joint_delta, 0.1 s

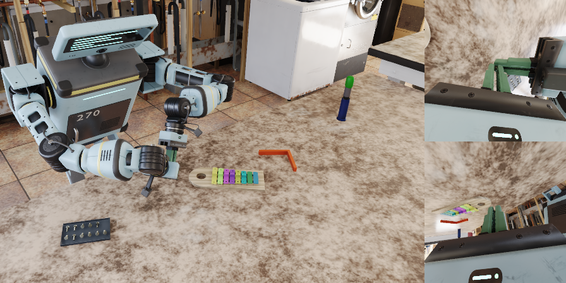R joints 111 6 -67 51 -70 96 96, 566 24 119, -43 51 -75, -76 -65 0, 4. L joints 116 35 -80 110 72 -67 101, 551 42 134, 36 -42 -83, 30 -79 54, 7. Torso joints 321. Base. Camera 1482 -535 915, -66 54 -53, 62 78 3

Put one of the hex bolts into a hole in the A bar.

R501499500496500501498514 L500500500500500500500493 B500500500
